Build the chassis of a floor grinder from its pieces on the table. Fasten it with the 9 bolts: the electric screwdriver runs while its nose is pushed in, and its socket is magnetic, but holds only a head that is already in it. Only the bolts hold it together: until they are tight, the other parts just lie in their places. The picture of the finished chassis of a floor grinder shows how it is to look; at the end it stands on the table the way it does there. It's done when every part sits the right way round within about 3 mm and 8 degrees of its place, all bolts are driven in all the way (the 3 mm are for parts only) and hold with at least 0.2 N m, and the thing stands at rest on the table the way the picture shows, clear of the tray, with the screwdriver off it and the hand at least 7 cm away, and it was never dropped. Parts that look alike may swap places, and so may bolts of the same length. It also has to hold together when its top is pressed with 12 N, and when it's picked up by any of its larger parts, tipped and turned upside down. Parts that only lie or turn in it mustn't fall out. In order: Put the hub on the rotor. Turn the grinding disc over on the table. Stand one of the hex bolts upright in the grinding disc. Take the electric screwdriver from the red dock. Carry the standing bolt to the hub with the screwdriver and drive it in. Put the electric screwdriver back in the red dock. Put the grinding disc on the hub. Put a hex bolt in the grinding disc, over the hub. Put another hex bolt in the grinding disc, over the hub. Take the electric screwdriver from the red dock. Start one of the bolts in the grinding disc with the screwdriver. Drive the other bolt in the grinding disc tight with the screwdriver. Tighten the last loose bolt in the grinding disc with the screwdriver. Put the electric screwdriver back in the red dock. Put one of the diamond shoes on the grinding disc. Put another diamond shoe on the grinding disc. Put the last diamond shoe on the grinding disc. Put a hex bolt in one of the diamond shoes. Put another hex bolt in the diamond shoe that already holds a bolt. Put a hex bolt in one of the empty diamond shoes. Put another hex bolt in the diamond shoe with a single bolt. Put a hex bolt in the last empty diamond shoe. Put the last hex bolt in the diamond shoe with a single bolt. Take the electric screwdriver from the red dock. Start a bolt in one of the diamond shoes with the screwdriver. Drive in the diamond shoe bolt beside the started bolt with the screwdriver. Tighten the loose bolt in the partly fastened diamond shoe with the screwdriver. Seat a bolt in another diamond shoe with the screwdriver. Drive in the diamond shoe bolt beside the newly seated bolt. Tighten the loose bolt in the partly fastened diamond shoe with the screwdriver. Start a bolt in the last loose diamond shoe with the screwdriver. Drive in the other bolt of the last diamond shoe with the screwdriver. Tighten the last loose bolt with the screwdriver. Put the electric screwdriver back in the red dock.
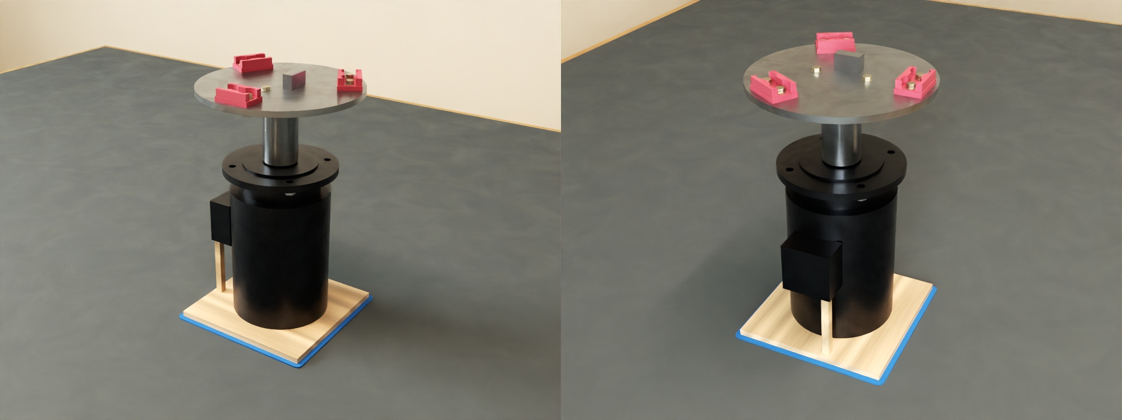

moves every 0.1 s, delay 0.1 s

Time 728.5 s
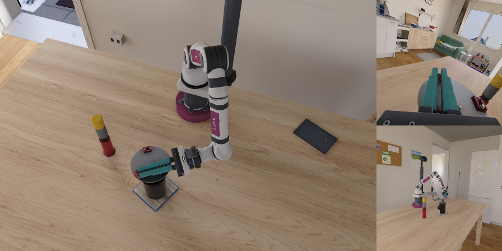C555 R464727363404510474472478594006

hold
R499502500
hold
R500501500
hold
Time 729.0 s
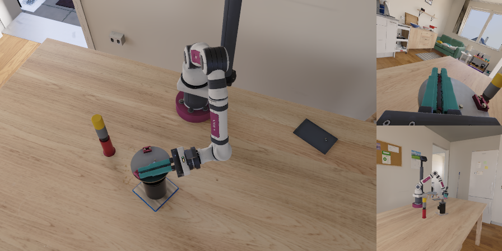C555 R464727363404510474472478594006

hold
hold
hold
hold
hold
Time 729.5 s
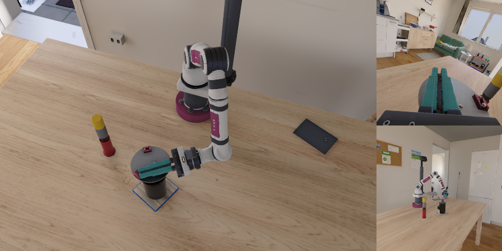C555 R464727363404510474472478594006

hold
hold
hold
hold
hold
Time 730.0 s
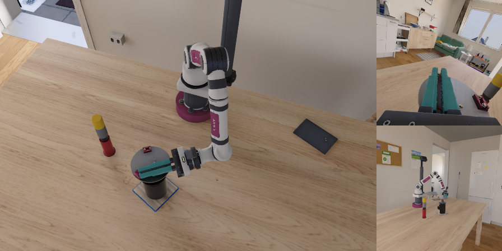C555 R464727363404510474472478594006

hold
hold
hold
hold
R500500500500500500515
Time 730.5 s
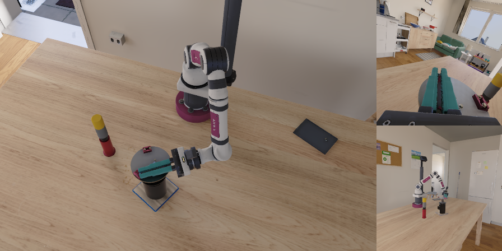C555 R464727363404510474472478594006

R500500500500500500507
hold
hold
hold
hold
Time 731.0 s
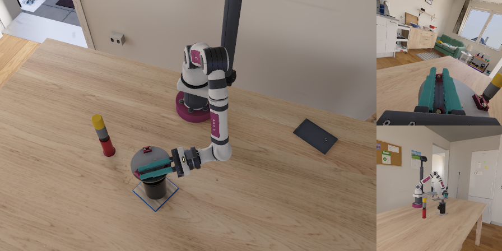C555 R464727363404510474472478594013

hold
hold
hold
hold
hold
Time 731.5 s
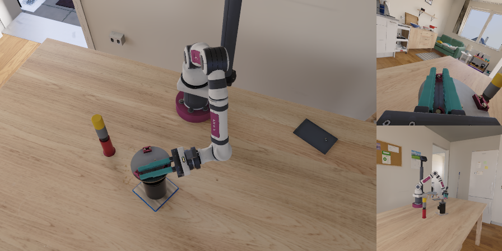C555 R464727363404510474472478594013

hold
hold
hold
hold
hold
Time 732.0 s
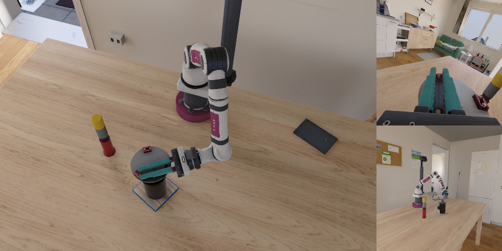C555 R464727363404510474472478594013

hold
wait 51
R500499500
R500498500
R500494500
R503488501498500499500
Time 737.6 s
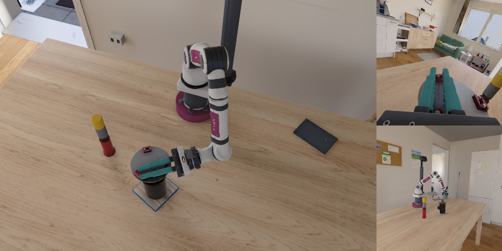C555 R464727363404510474472478594013

R509484502495500497500
R523483505489501494500
R537485507483502491500
R546490510479504487500
R549496513478506485500
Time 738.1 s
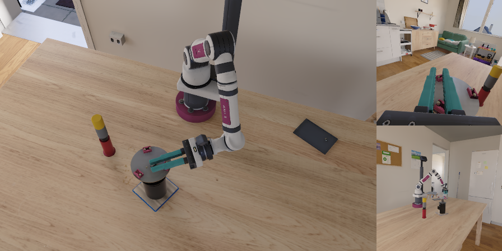C555 R478719366405517473473504596013

R551502516479507484500
R551506516481508483500
R551510517483510482500
R551514517485511482500
R551518517487511482500
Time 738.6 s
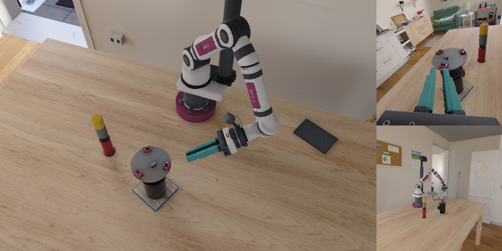C555 R505722375410537478494541591013

R551520517489511483500
R551521517490511483500
R551521518491510483500
R550520519492510484500
R550520519493510485500
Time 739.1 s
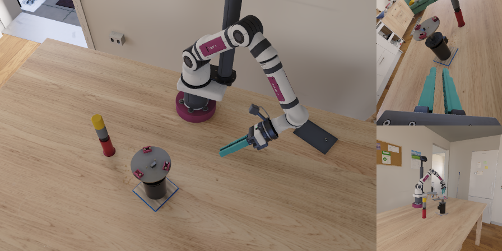C555 R529732384419557484521553582013

R550519519494510485500
R550519520495510485500
R550519520496510485500
R550520519497509485500
R551520519497509485500
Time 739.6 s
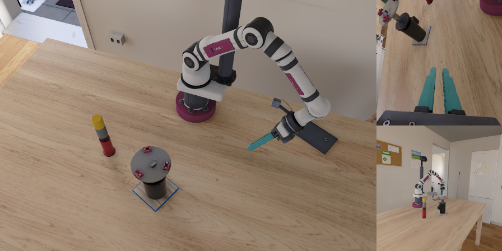C555 R556742394433574490548553570013

R552519520498510485500
R551518519498510486500
R550518519499510486500
R550518520499510486500
R551518520499510487500
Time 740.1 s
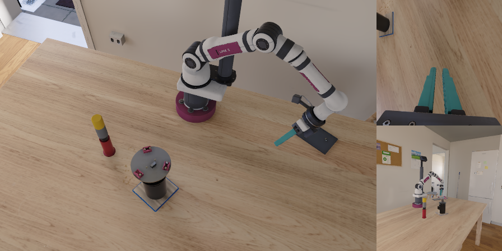C555 R585752406453588497572540557013

R552519521499511487500
R551519521500511487500
R551518520500512487500
R552518520500513486500
R552519520501514486500
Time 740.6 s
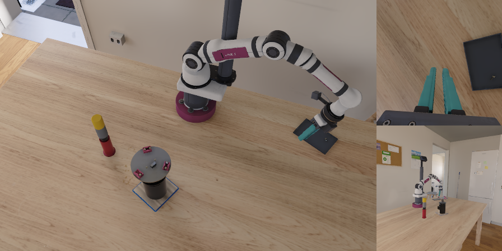C555 R609761416470595503587526542013

R551519520502514486500
R549518519502515487500
R544519518502514488500
R535520514502512490500
R525521511502509492500
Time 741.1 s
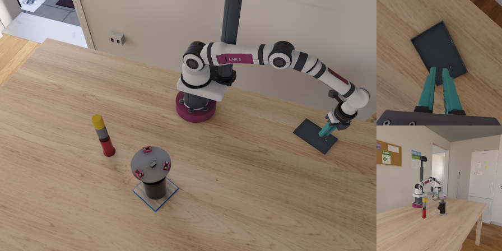C555 R633770427491599511598506519013

R514519506
R505515503
R501509501
hold
hold
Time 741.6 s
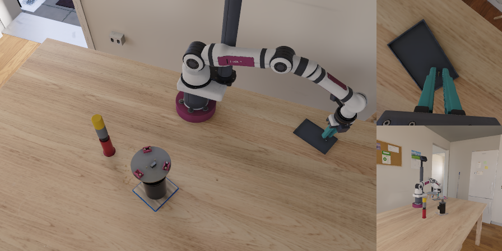C555 R638778429497599513599501513013

hold
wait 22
R500501500
R500504501500501500500
R500507501500502500500
R500507501
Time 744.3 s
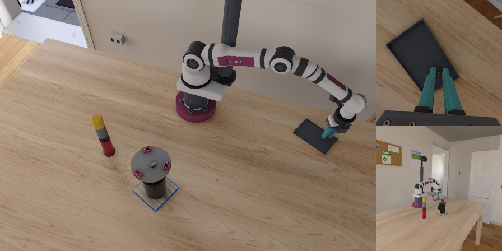C555 R638779429498599513599501513013

R500506501
hold
R500502500
R500501500500500499487
hold
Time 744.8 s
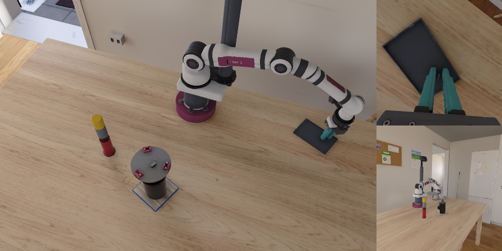C555 R638781430498599513599500512013

R500500500500500500500
R500500500
hold
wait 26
R500499500
R500498500
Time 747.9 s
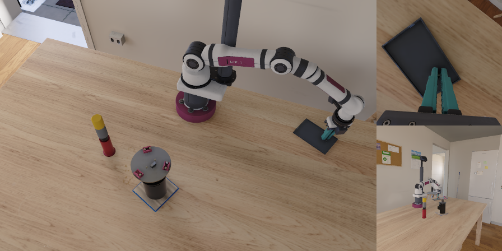C555 R638781430498599513599500512006

R499494500
R498488499
R492482497503502501500
R479477493508505503500
R466476489512508504500
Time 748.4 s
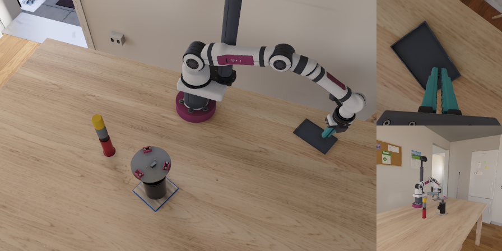C555 R635775429498599515600501510006

R458477487515510504500
R454479486516511503500
R452479485515512503500
R452480485514512502500
R452480485513512501500
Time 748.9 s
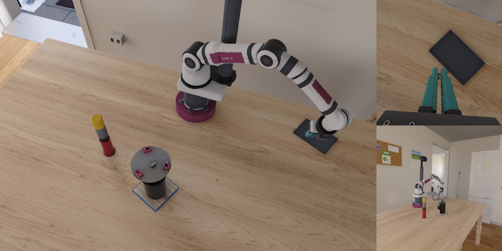C555 R611762421501591542599504488006

R452481485512512501500
R452481484511513500500
R453481484510513499500
R454481484510513498500
R454482483509514498500
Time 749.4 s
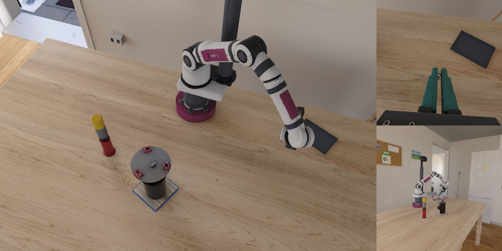C555 R586752412516581557594505466006

R454482484509515497500
R454482484508516496500
R454482484508517495500
R454481484507517494500
R455481484507518493500
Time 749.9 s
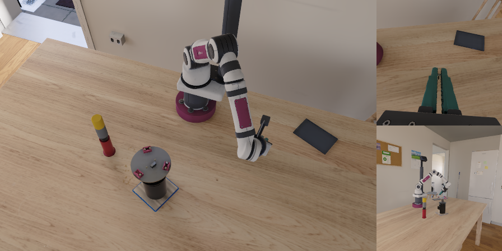C555 R563742403541570558580503439006

R455482483507520493500
R454482482506520492500
R453482482505521492500
R453482482505522491500
R454482482504522491500
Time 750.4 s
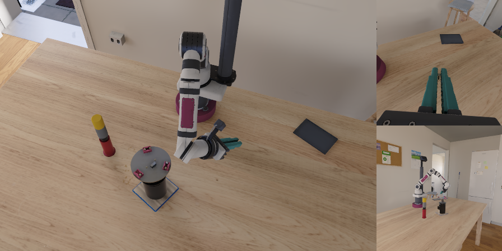C555 R542733395568558545555501416006

R453482481504521490500
R453482481503521490500
R452483482503521490500
R451483483502521490500
R450484483502521490500
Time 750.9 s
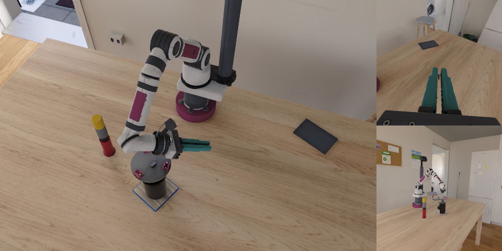C555 R515722384591539514515500401006

R449485482501521489500
R449488481500521489500
R448492481499521489500
R447497481498521490500
R447501481498521490500
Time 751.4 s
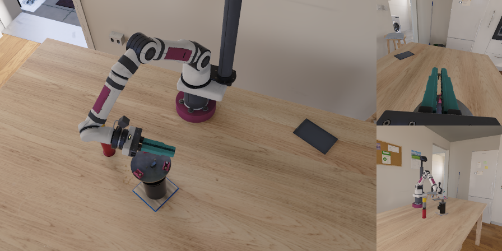C555 R488717373595521479478501402006

R449506483497520491500
R453510485497518492500
R461514489497515494500
R472516493497511495500
R485517496
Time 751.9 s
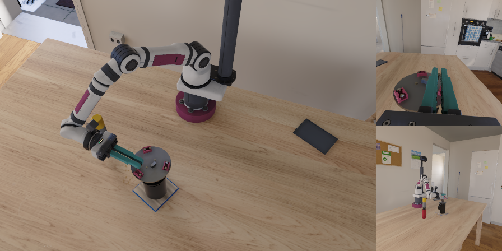C555 R467721367589508454454501411006

R494514498500503500500
R499508499
hold
R500501500500500500500
hold
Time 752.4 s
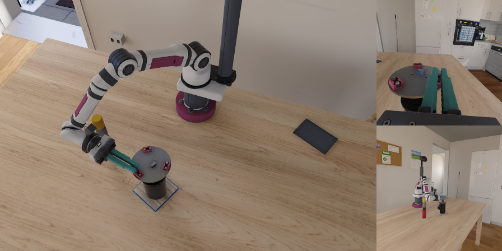C555 R465726366587507451450501413006

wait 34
R500501500
R500503499500500499500
R500503499
R500502500
R500502500
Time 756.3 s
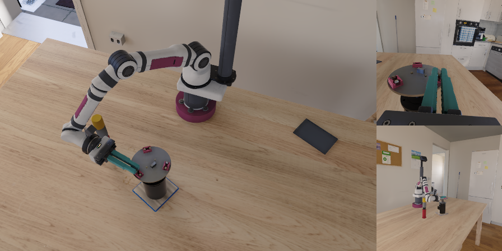C555 R465727366587506451451501413006

hold
R500503500
hold
hold
hold
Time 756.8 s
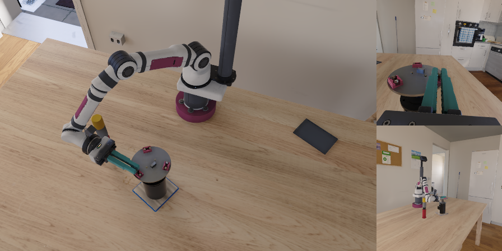C555 R465727366587505451450501413006

hold
hold
hold
hold
hold
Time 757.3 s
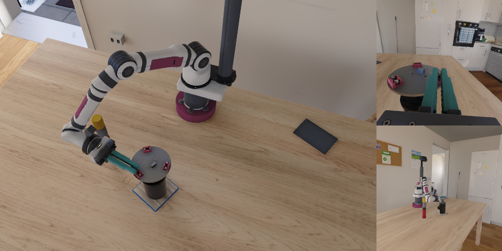C555 R465727366587505451450501413006

hold
hold
hold
hold
hold
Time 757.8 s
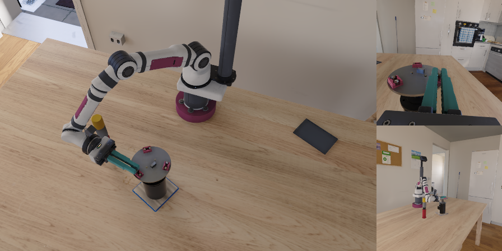C555 R465727366587505451450501413006

hold
hold
hold
R500502501
R500500501
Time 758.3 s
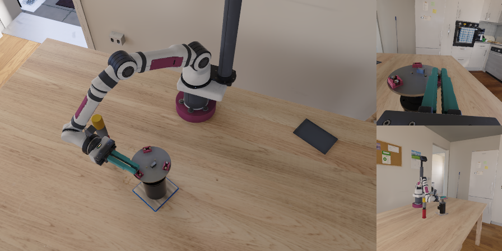C555 R465727366587505451450501413006

hold
R500499501
hold
R500501500
hold
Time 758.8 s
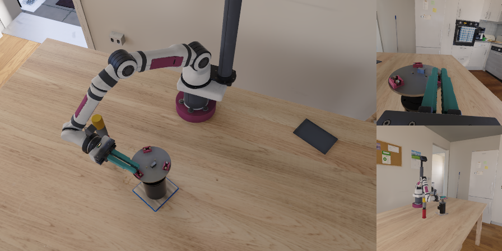C555 R465727366587506451450501413006

R500502500
hold
R500501500
hold
hold
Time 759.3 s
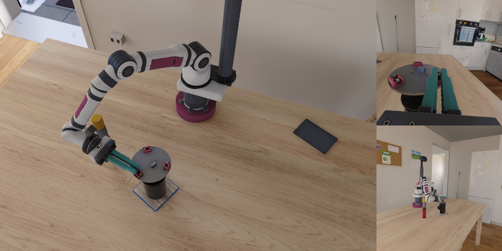C555 R465727366587506451450501413006

hold
hold
hold
hold
hold
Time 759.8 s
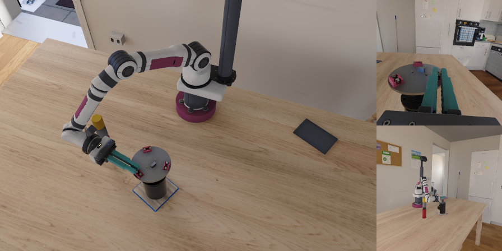C555 R465727366587506451450501413006

hold
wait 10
R500501499
R500501499500500500515
R500501500500500500507
hold
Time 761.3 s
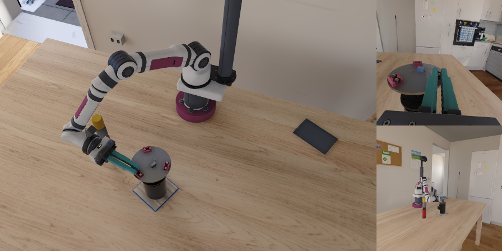C555 R465728366587506451451501413007

R500500500
hold
hold
hold
hold
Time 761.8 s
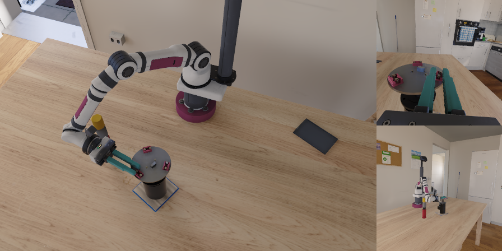C555 R465728366587506451450501413013

hold
hold
hold
hold
hold
hold
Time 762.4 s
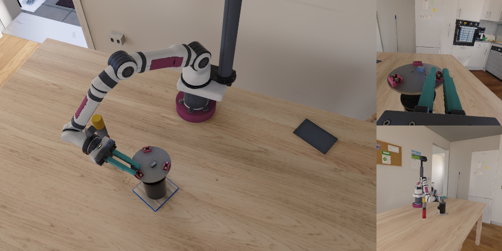C555 R465728366587506451450501413013

hold
hold
hold
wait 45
R500499500
R500497500
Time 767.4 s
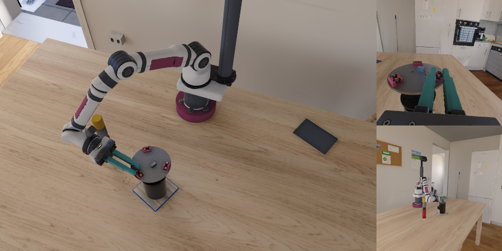C555 R465728366587506451450501413013

R500493501500500501500
R500487501501500502500
R499485504504500506500
R497488509508499513500
R495491513511499520540
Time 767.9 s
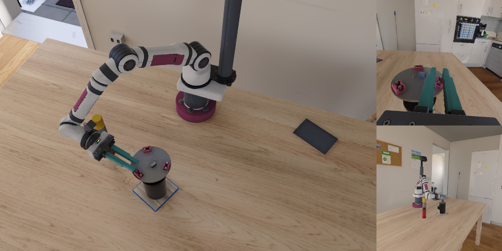C555 R464723367586514451450501413013

R493495516513500523540
R491498517514500524540
R490500517514500524540
R491501518514499524527
R491502519514498524500
